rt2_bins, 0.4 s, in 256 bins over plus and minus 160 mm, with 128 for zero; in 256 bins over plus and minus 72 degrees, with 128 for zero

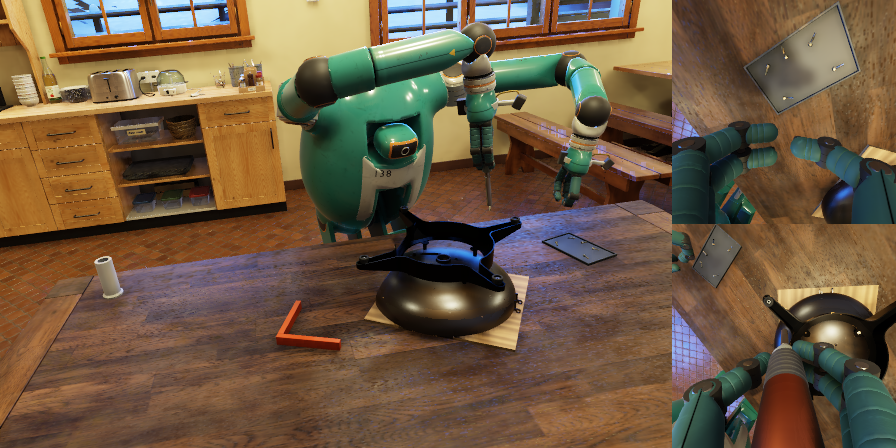R 479 21 301, 0 16 -99, 67 -73 -12, 18, tips 0 -19 146, 12 16 146, -12 17 147. L 431 314 117, -10 -14 -99, 82 -57 -1, 10, tips 0 14 129, 12 -13 131, -12 -13 130. Base. Camera 1248 -639 614, -85 34 -41, 41 91 -8

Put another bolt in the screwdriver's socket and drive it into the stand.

0 134 111 99 113 128 98 249 128 128 128 128 128 128 128 128 128 128 154 83 139 131 148 236 128 129 129 128 127 129 128 127 129 128 128 128
